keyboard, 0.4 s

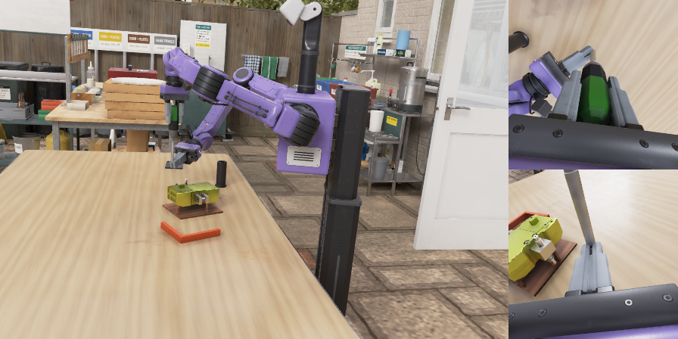R -265 448 1715, -38 29 -88, -92 0 40, 1. L -269 283 1702, -1 100 0, -89 -1 -45, 32. Base. Camera 1320, 2 25 97, 100 -7 0

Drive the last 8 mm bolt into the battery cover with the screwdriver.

R> z2 L> f1 q1 x6
